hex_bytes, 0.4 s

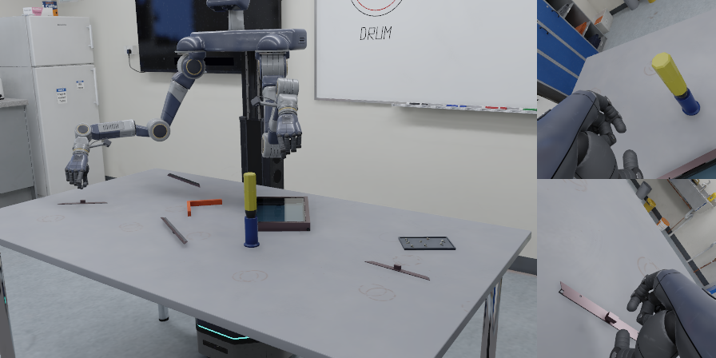R -735 549 2083, 0 100 -6, 3 -6 -100, 13, tips 17 27 107, 18 67 107, 6 43 74, -10 41 66, -22 39 59. L 40 360 1687, 0 100 0, 2 0 100, 13, tips 18 -27 106, 17 -67 108, 6 -44 74, -10 -40 66, -21 -39 60. Base. Camera 602, -1 24 97, 100 2 0

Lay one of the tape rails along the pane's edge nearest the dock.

80386D8DB800800800DD1800800800800800800800800800800800800800800800800800800800800800DCE800800800800800800800800800800800800800800800800800800
